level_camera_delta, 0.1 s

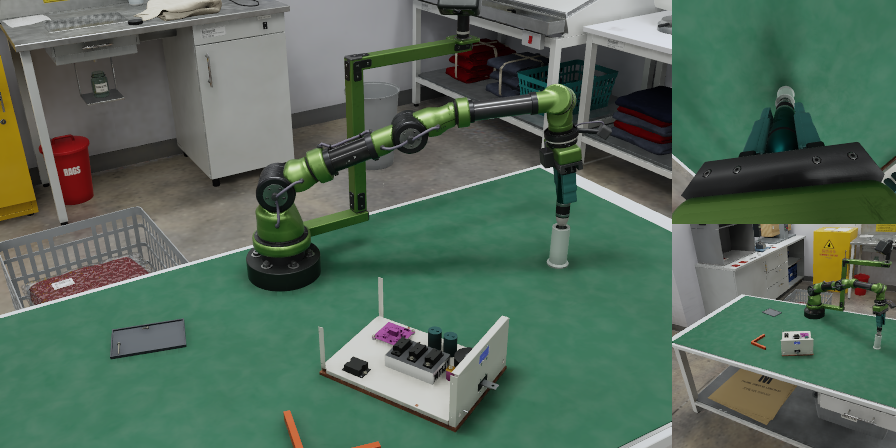R 473 728 1513, 17 99 1, 10 0 -99, 30. Camera 905, -2 46 89, 100 4 0

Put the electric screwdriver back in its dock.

R499501500500500500490
